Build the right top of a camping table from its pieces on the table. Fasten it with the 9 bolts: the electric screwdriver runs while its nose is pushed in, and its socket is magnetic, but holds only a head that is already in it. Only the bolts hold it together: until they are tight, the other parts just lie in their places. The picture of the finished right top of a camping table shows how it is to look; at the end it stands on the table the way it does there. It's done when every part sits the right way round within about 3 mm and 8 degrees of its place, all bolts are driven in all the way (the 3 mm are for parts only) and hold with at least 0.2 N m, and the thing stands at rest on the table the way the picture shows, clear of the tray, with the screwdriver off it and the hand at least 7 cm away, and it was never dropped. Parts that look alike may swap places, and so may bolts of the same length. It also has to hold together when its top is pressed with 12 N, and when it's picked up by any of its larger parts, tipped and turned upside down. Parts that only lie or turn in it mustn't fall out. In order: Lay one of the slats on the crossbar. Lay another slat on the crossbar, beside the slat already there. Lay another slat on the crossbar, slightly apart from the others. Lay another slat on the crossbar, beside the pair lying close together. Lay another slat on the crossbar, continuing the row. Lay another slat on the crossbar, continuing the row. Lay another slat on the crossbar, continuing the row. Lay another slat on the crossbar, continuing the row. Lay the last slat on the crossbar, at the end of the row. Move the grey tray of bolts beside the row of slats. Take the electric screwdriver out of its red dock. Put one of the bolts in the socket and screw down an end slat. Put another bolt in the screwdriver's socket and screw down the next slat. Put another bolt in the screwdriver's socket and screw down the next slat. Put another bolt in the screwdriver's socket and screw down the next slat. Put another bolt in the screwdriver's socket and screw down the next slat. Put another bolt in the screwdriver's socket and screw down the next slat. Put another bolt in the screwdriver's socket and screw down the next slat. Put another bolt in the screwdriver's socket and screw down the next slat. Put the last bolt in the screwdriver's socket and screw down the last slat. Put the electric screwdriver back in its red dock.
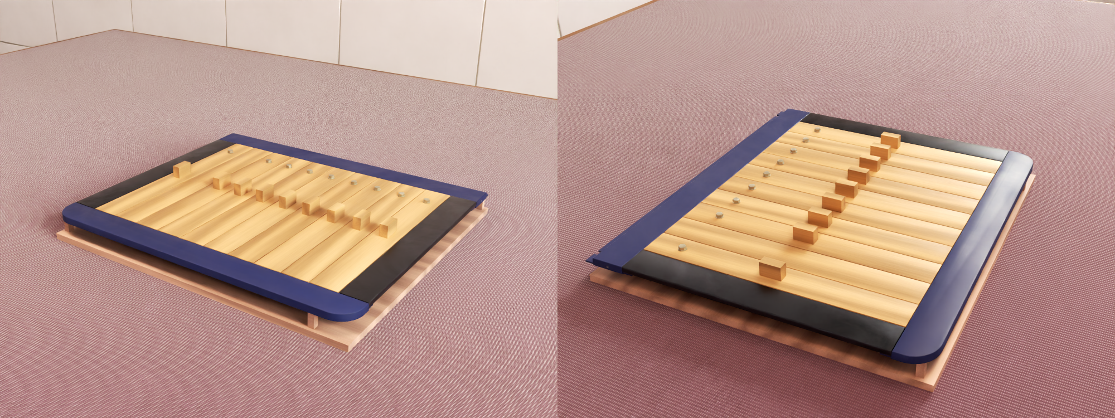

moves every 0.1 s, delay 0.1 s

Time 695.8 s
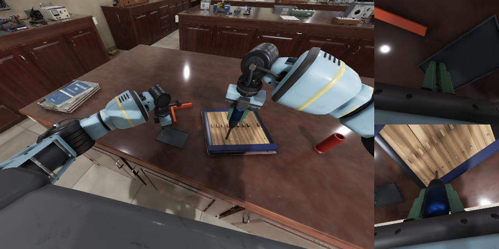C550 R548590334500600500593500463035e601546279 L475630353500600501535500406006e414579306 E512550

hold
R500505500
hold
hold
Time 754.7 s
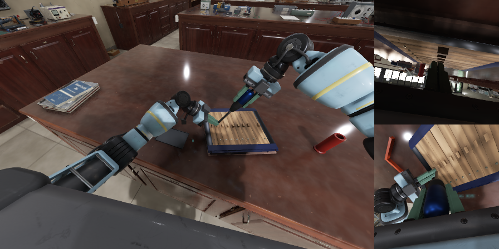C550 R554584351458591505584541464035e604550277 L539617352581558490512500599001e445593299 E512550

R501498499 L501496499501500499505
R500499500500500501500
R500500500 L501499500
hold
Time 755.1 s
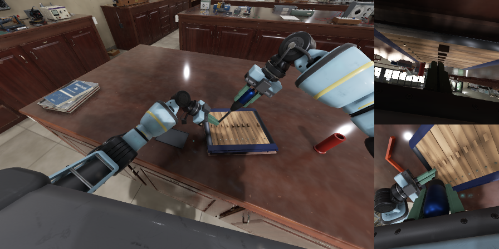C550 R555583351458591505584541464035e604549277 L539616352581558490512499599002e445593299 E512550

hold
hold
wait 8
L500499500500500500514
L500500500500500500513
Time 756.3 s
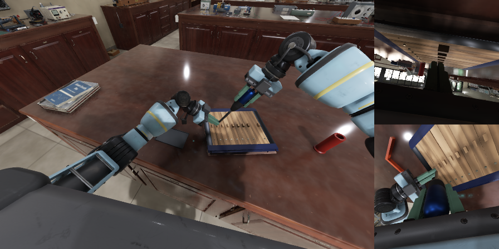C550 R555583351458591505584541464035e604549277 L540616352581557490512499599002e445593299 E512550

L500500500
hold
hold
R501496500 L497500500
R502494499 L494498500
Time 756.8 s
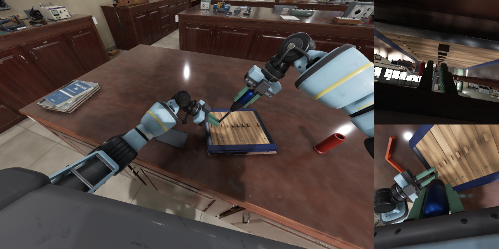C550 R555583351458590505584541464035e604550277 L540616352581557490512499599015e445593299 E512550

R499491496500500497500 L487496499e486500502
R493490491499500493500 L478494497502502502500
R482492485499500488500 L467493492506504504500
R471496478498500483500e489484507 L460493485509506506526
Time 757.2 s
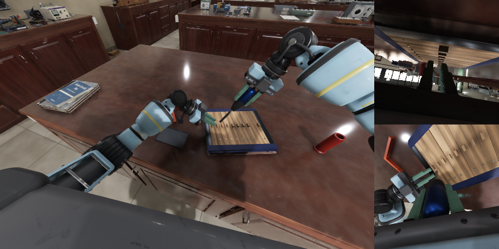C550 R554580349462593504586536464035e604547277 L534614352580559490513498599015e439593300 E512550

R465499473498500481500 L454493481510508508500
R464500473498500480500 L452493480511510509500
R472504479498500484500 L451493480511511509500
R482510487499500490500 L451494479510511510500
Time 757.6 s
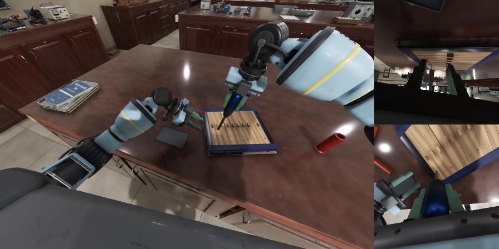C550 R540579338490599501592510463035e596540282 L515610345573568492525485596041e422594298 E512550

R492512495499500495500 L451493479510511510500
R498511498 L452492479510511510500
R500506499 L452492480509512509500
R500502500 L454493481508512509500e463482489
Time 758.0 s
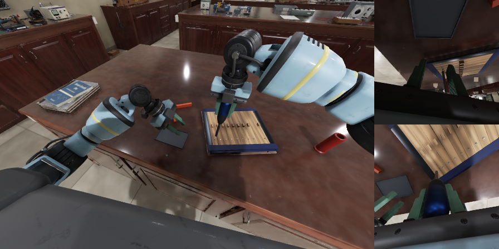C550 R535584335500600500593500463035e591541284 L493607336561579493542475587041e404590294 E512550

L453493481508512509500
L452492480508512509500
L451492479507513510500
L450491480507513510500
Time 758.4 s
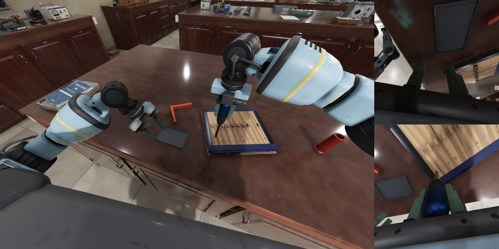C550 R535585335500600500593500463035e592541284 L473604327548587495560471575041e387583288 E512550

L449491480507513510500
L449491479506514510500
L449491480505514510500
L449491481505514510500
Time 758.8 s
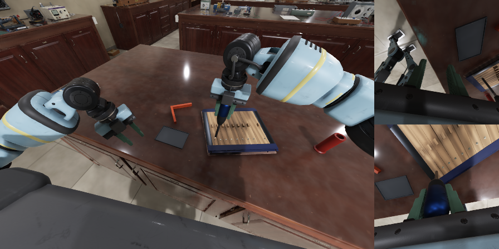C550 R535585335500600500593500463035e592541284 L451601319534594496577474558041e372571278 E512550

L450491480504514510500
L450490479504514511500
L451491480503514510500
L453491481502513510500
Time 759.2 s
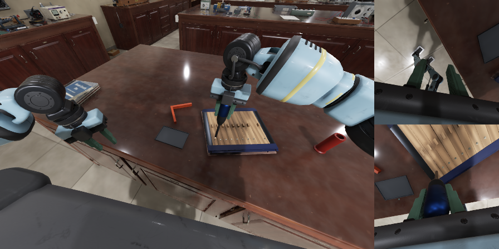C550 R535585335500600500593500463035e592541284 L429597310518598498591484538041e359551263 E512550

L455492482502512509500e497432461
L456494482502512509500
L464496485501510507500
L478500491500506505500
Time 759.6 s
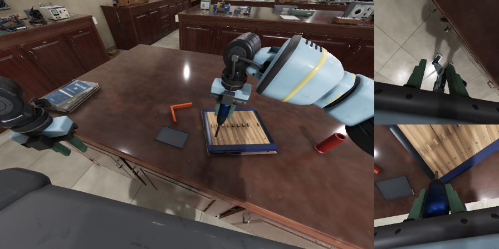C550 R535585335500600500593500463035e592541284 L409593302504600500598496519041e356522246 E512550

L489502496500503503500
hold
hold
hold
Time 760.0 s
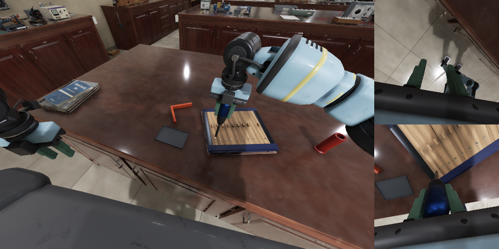C550 R535585335500600500593500463035e592541284 L402593300499600500599501513041e357516241 E512550

hold
hold
hold
hold
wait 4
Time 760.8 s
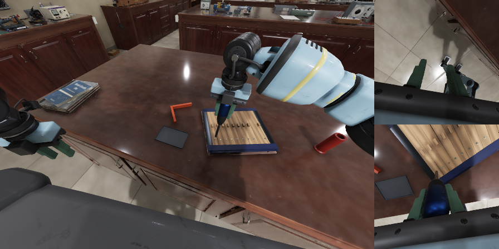C550 R535585335500600500593500463035e592541284 L402593300499600500599501514041e357516242 E512550

hold
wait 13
R500499499
R500500499
R499501498
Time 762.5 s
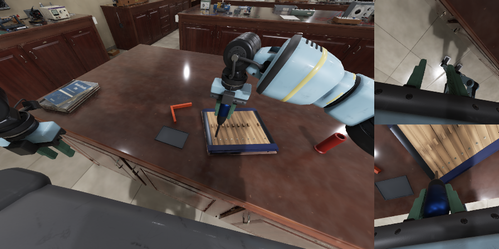C550 R535585335500600500593500463035e592541284 L402593300499600500599501514041e357516242 E512550

R499502498
R499502498
R499502498
hold
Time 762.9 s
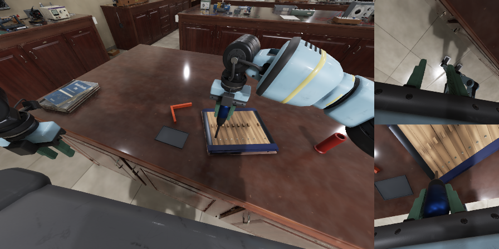C550 R534586334500600500593500463035e592542284 L402593300499600500599501514041e357516242 E512550

R500501500
R500501500
R500501500
R500500500
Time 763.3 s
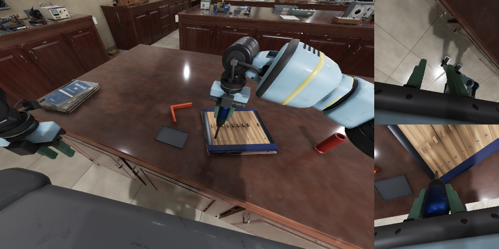C550 R534587334500600500593500463035e592542283 L402593300499600500599501514041e357516242 E512550

R500501500
hold
hold
R500499499
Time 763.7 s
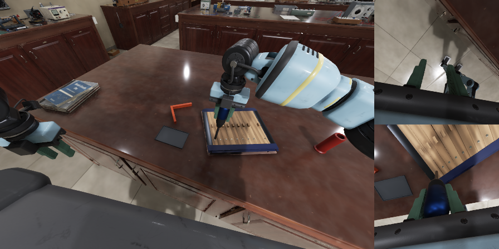C550 R534588334500600500593500463035e592543283 L402593300499600500599501514041e357516242 E512550

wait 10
R500499500
hold
R500500500
R500501500
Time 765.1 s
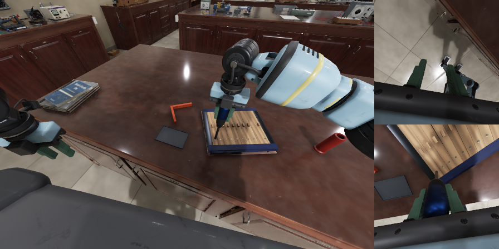C550 R534588334500600500593500463035e592543283 L402593300499600500599501514041e357516242 E512550

R500501500
R500501500
R500502500
R500503500
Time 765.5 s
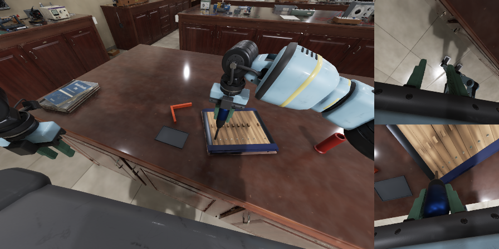C550 R534589334500600500593500463035e592543283 L402593300499600500599501514041e357516242 E512550

R500503500
R500504501
hold
R499503500
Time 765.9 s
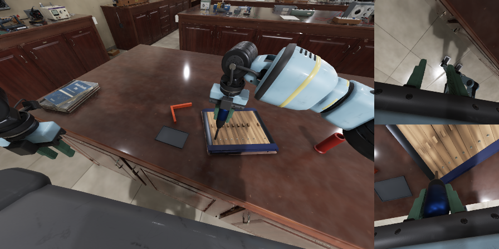C550 R535589334500600499593500463035e592544284 L402593300499600500599501514041e357516242 E512550

hold
R500504499
hold
hold
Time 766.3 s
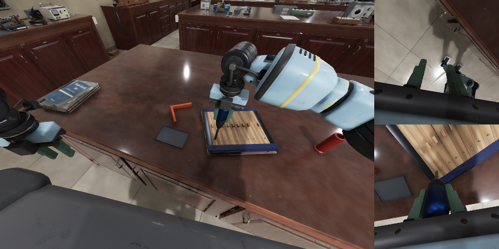C550 R534589334500600500593500463035e592544284 L402593300499600500599501514041e357516242 E512550

R500504500
hold
R500504501
hold
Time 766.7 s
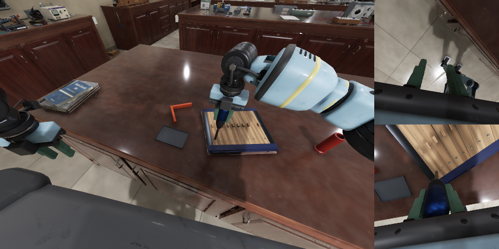C550 R534590334500600500593500463035e592544284 L402593300499600500599501514041e357516242 E512550

R500504500
hold
R500505500
hold
